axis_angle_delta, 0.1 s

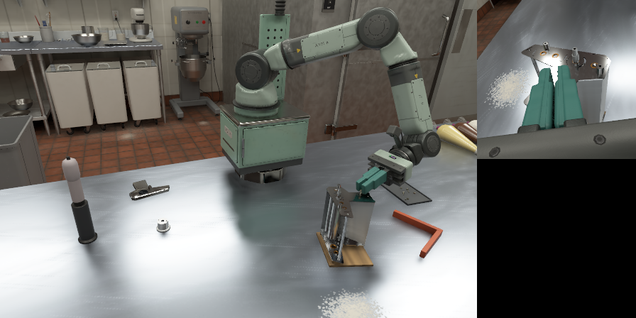R 450 66 175, 19 -94 -28, -98 -20 0, 6. Camera 975 -466 579, -84 32 -44, 35 94 1

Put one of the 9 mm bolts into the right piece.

position: -0.2 0.0 -0.1; rotation: 0.53 0.79 -0.31 0.1; gripper: 0.0
